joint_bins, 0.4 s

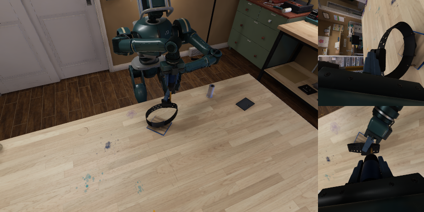R joints 115 15 -96 58 -70 103 -130, 547 -98 1088, 0 0 -100, 10 100 0, 38. L joints 77 20 -86 102 -158 39 -30, 537 -120 967, 64 -70 -33, -22 25 -94, 0. Torso joints 320. Base. Camera 1219 -437 1691, -64 26 -72, 37 93 0

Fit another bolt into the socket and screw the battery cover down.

127 128 128 128 128 127 128 64 128 128 128 128 128 128 128 2 128 128 128 128
